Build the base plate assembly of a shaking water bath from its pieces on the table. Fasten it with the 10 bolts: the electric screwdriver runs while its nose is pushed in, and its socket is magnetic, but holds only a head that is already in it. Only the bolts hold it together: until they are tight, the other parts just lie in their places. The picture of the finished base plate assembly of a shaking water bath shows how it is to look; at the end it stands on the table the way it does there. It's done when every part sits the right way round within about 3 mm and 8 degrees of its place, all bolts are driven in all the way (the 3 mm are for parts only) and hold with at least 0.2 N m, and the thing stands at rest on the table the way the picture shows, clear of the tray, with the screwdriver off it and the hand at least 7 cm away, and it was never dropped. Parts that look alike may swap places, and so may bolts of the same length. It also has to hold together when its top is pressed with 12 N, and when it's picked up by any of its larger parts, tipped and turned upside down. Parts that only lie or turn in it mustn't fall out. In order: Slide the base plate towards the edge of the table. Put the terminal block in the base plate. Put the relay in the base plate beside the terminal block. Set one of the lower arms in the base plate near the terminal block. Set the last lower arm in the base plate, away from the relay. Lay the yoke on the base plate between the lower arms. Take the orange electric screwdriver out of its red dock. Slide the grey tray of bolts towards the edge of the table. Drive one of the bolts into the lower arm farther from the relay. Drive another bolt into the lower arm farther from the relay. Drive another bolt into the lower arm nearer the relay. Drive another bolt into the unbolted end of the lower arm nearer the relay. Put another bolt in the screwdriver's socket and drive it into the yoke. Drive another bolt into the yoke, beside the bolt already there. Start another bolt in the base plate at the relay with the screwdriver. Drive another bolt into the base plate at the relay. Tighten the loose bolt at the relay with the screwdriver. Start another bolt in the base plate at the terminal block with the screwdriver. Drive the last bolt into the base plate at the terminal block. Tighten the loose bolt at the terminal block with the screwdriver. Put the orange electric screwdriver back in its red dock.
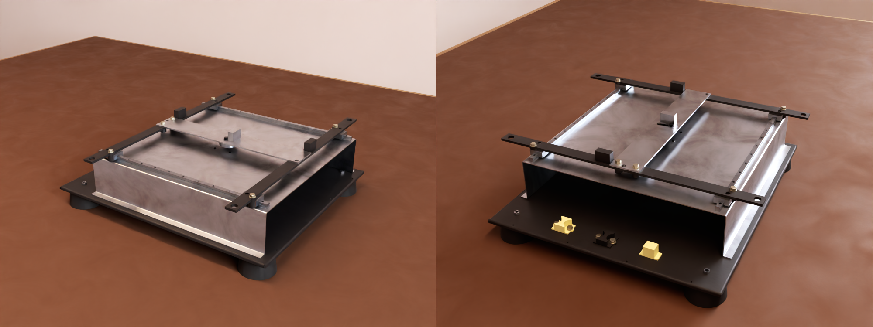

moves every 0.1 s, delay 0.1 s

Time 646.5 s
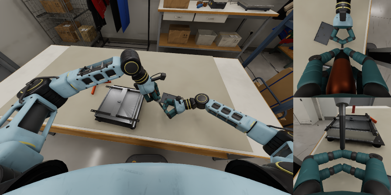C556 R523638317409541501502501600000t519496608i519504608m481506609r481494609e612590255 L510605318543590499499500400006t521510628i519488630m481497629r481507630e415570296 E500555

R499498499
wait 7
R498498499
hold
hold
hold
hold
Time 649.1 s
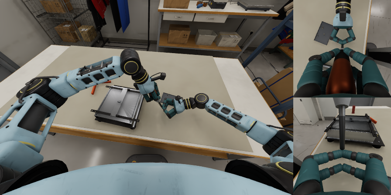C556 R523637317409541501502502600000t519496608i519504608m481506609r481494609e612590256 L510604318543590499499500400006t521510628i519488630m481497629r481507630e415570296 E500555

R499499499
R500501499
R501501499
hold
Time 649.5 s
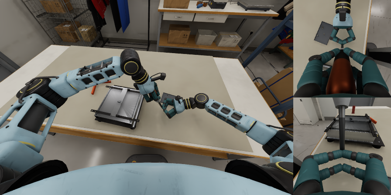C556 R523637317409541501502501600000t519496609i519504608m481506609r481494609e612590256 L510605318543590500499500400006t521510628i519488630m481497629r481507630e415570296 E500555

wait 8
Rm500496497r500504497
R500500499t500501500i500499500m500498499r500502499
Rt500499500i500501500m500501500r500499500
R501501499t500497500i500503500m500503500r500497500
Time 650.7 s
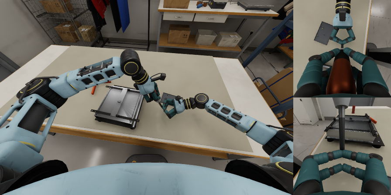C556 R523637317409541501502501600000t519496609i519504608m481506610r481494609e612590256 L510605318543590500499500400006t521510628i519488630m481497629r481507630e415570296 E500555

Rt500495500i500505500m500505500r500495500
R501501498t500489500i500510500m500508499r500492499
Rt500491500
R501502499t500495500
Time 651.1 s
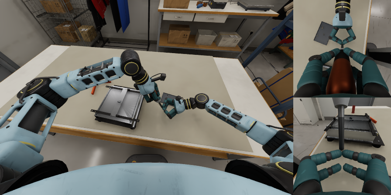C556 R523638317409541501502501600007t519488609i519511609m481512609r481488609e612590255 L510605318543590499499500400006t521510628i519488630m481497629r481507630e415571296 E500555

R502504499
R503507499e500501503
R503508499
R503508499
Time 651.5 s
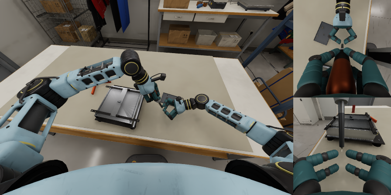C556 R524639317409541501502501600014t519485609i519515609m481515609r481485609e612590256 L510605318543590499499500400006t521510628i519488630m481497629r481507630e415571296 E500555

R503507499
R502505498
hold
hold
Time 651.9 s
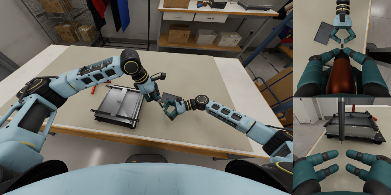C556 R525641317409541501502501600014t519485609i519515609m481515609r481485609e612591255 L510604318543590499499500400006t521510628i519488630m481497629r481507630e415570296 E500555

R499500499
hold
hold
hold
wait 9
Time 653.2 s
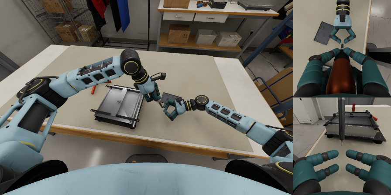C556 R525642317409541501502501600014t519485609i519515609m481515609r481485609e612591255 L510604318543590499499500400006t521510628i519488630m481497629r481507630e415570296 E500555

hold
hold
hold
hold
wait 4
